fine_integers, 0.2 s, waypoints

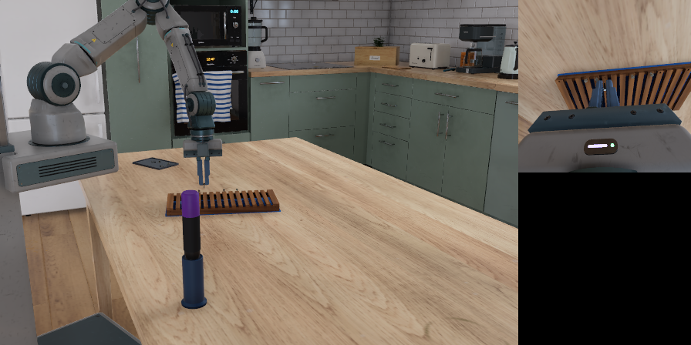R 366 -262 60, -6 -9 -99, 80 -61 1, 6. Base. Camera -593 -1488 513, 67 69 -27, 72 -69 0
36603,-26170,5966,27622,13694,-1421,599,0,0,0

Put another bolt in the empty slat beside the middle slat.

36809,-25971,5157,27617,13690,-1415,0,-5,-1,0
